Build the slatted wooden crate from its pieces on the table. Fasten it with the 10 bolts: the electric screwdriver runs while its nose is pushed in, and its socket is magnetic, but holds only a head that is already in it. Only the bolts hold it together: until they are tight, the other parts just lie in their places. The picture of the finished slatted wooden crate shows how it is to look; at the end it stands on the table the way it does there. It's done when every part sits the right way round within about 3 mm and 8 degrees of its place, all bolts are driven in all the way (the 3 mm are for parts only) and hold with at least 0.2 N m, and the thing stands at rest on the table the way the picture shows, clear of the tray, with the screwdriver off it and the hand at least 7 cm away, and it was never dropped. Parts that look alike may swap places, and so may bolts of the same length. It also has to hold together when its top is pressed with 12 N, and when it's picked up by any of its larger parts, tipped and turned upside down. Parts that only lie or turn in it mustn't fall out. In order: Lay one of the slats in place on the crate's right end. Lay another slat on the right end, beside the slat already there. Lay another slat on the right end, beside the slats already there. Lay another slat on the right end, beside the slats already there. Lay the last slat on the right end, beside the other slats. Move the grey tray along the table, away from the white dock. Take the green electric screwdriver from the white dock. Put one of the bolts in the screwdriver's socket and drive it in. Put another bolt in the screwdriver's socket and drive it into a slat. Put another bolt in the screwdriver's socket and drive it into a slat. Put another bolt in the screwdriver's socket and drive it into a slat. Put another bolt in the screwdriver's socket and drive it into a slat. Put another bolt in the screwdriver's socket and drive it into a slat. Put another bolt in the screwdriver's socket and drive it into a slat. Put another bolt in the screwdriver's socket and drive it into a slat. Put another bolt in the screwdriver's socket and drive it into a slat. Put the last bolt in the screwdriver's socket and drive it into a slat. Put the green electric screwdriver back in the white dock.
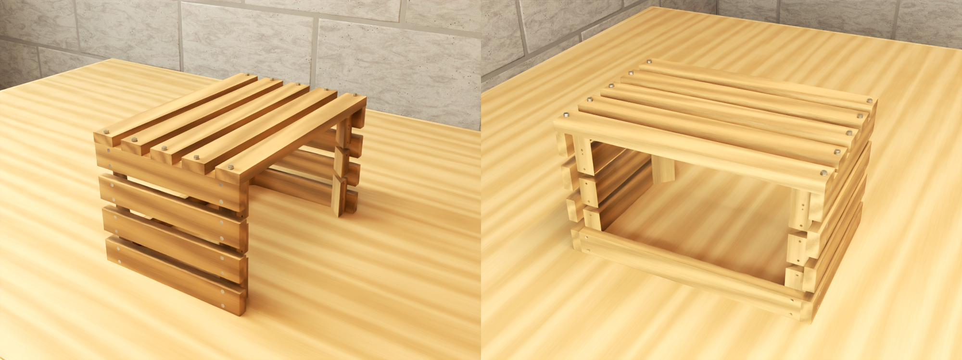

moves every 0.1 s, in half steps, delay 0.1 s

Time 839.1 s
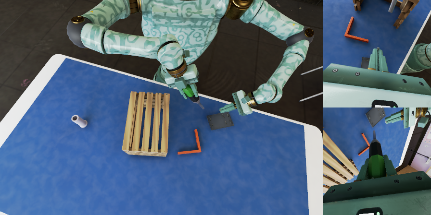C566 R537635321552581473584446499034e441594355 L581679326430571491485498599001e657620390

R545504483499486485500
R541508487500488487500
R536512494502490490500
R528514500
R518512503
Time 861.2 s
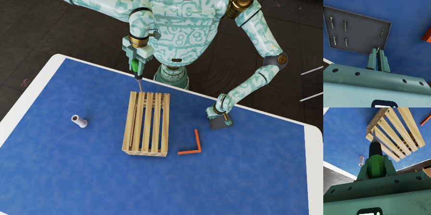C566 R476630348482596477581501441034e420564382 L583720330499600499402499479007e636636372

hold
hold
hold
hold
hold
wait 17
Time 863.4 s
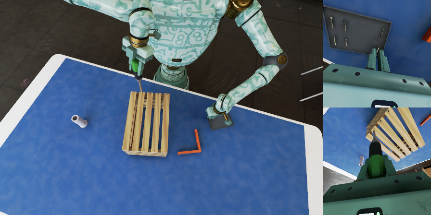C566 R476630348482596477581501441034e420564382 L583720330499600499402499479007e636636372

hold
hold
hold
hold
hold
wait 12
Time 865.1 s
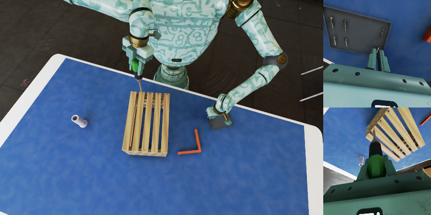C566 R476630348482596477581501441034e420564382 L583720330499600499402499479007e636636372

hold
hold
hold
hold
hold
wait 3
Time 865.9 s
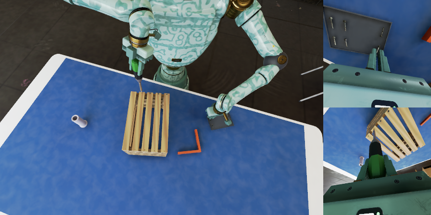C566 R476630348482596477581501441034e420564382 L583720330499600499402499479007e636636372

hold
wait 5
R499498502
R499500502
R499502502
R501506503
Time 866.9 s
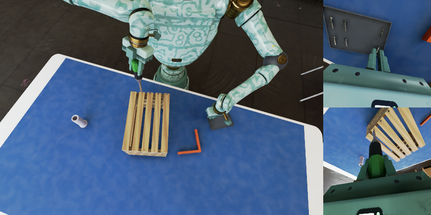C566 R476631348482596477581501441034e419564382 L583720330499600499402499479007e636636372

R501508503
R502508501
R500504500
hold
hold
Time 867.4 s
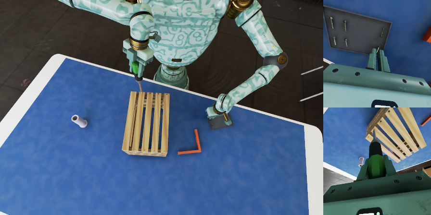C566 R476633348482596477581501441034e420565381 L583720330499600499402499479007e636636372

hold
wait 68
R501498503
L500502500500504500500
R501500503 L500506500500508500500
R500504500 L500510500500510500500
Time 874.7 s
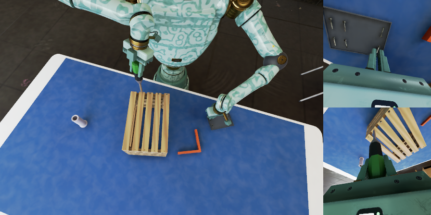C566 R476633348482596477581501441034e420565381 L583721330499600499402499482007e636637371

R500506500 L499514502500510500500
R499506502 L499514502500508500500
R501508503 L499512502
R501508503 L499508502
R501506503 L500504500500500500493
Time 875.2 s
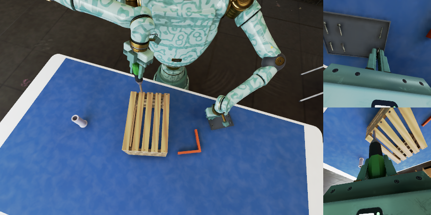C566 R476636348482596477581501441034e420566380 L583724330499600500401499487007e635638371

R499506502 L502502501
R500508500
R500508500
R500506500
R500506500
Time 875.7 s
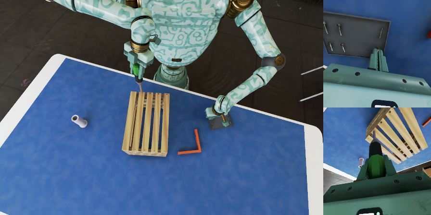C566 R476637348482596477581501441034e420566379 L583724330499600499401499487001e635638371

hold
L500500500
L502496501
L502484501
L500470500498502499500
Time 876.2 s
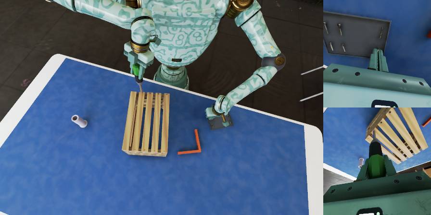C566 R476637348482596477581501441034e420567379 L583723330499600500401499487001e635637371

L499464497496508500500
R497506501 L502466494492518499500
L503468493487526500500
L502470494485530501500
L503470493485532501500
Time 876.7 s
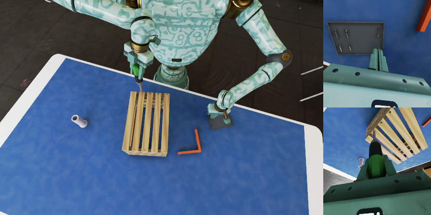C566 R476637348482596477581501441034e420567379 L583714329498600490400499505001e640632373

R500506500 L501472492484534503500
L501472492483534504500
L500472494483534504500e524478515
L500472494483534504500
L498470493485534507500
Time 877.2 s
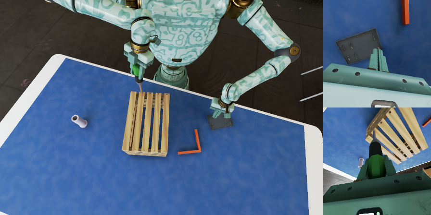C566 R476637348482596477581501441034e420567379 L583706327490597477407499536001e646627377

L498470493484534509500
R499506502 L500472496486534510500
L500472496486532510500
R500506500 L498470495486532510500
L498468495487534512500
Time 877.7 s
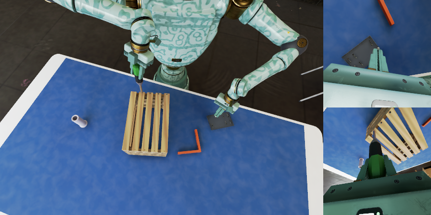C566 R476637348482596477581501441034e420567379 L582698325474592470423499563001e652623383

L500470496489534513500
L499470497489534513500
L499470497489534513500
R498506499 L496470499491534514500
L496470499492534516500
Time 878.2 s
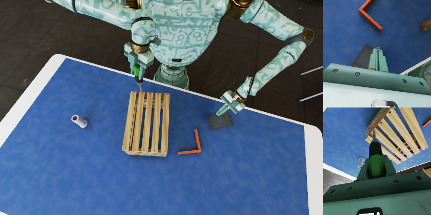C566 R476637348482596477581501441034e420567379 L582691325456585472444499583001e656620388

R500506500 L496470499492534516500
L498470499494534517500
L497470501496534516500
L497470501496534516500
L496474500495528513500
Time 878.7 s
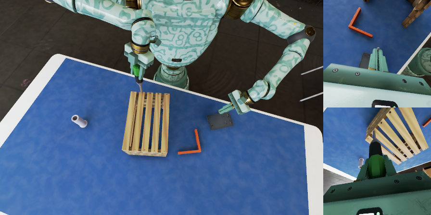C566 R476638348482596477581501441034e420567379 L581682326437576484473498596001e657618391

R498506499 L497482501497520509500
L499490502500512506500
hold
hold
R500506500
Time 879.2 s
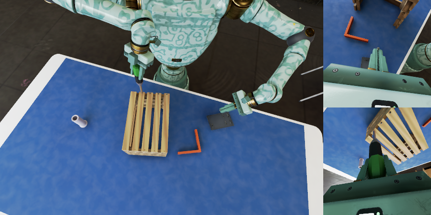C566 R476638348482596477581501441034e420567379 L581679326430571492486498599001e657619390

hold
hold
hold
R497506501
hold
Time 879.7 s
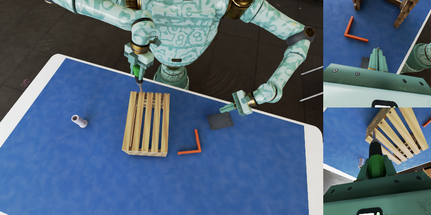C566 R476638348482596477581501441034e420567379 L581679326430571492486498599001e657619390

R499506502
hold
hold
hold
hold
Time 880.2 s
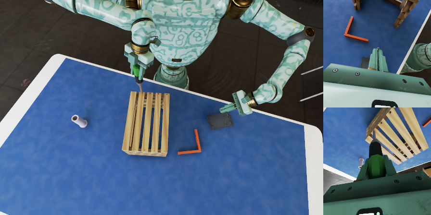C566 R476638348482596477581501441034e420567379 L581679326430571492486498599001e657619390

hold
hold
hold
hold
R500504500
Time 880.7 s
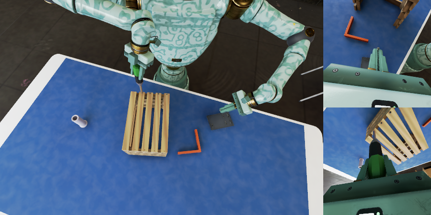C566 R476638348482596477581501441034e420567379 L581679326430571492486498599001e657619390

R500502500
R500496500
R500490500
R499480502
R499464502
R501458503
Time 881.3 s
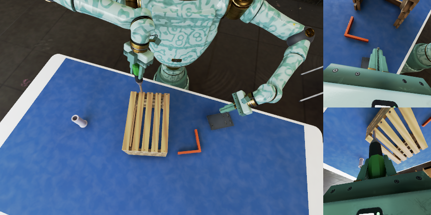C566 R476634348482596477581501441034e420565381 L581679326430571492486497599001e657619390

R502466501
R500478500
hold
R499496502
hold
hold
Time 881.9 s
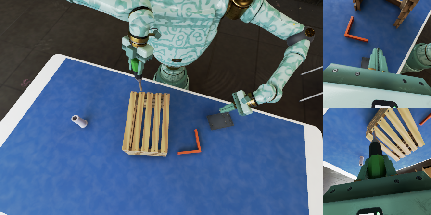C566 R476629348482596477581501441034e420563382 L581679326430571492486498599001e657619390

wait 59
R502496501
R510498497499498497500
R520498492498494495500
R535500485495488492500
R549500478492484488500
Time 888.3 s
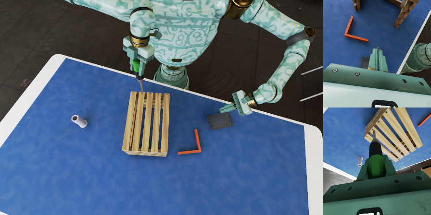C566 R478630347484596476582499443034e420563381 L581679326430571492486498599001e657619390

R560502471491482484500
R567502469492480482500e515530465
R569502470492480482500
R566504471492480482500
R566502471492478482500
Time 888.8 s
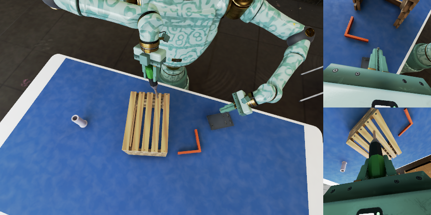C566 R496632338504594467590482459034e425571371 L581679326430571492486498599001e657619390

R566500471494478481500
R565500473494480481500
R565500473494480481500
R563500474494480481500
R561502474496482482500
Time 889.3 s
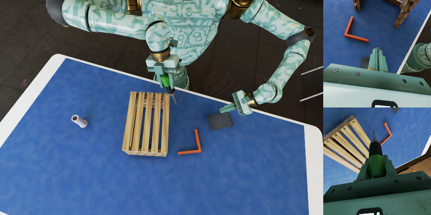C566 R513633330525590465591466478034e430580364 L581679326430571492486498599001e657619390

R560502476496482482500
R560500476498480482500
R560500477498480482500
R560498477499482480500
R560498477499482480500
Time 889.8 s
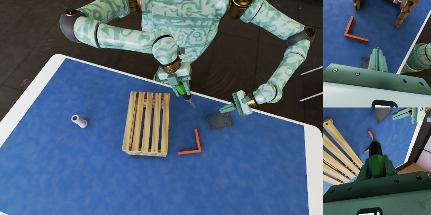C566 R530635323545584470587451494034e436590358 L581679326430571492486498599001e657619390

R557498479500482483500
R556500480500484483500
R553504483502486484500
R545510489500488487500
R536512496499492491500
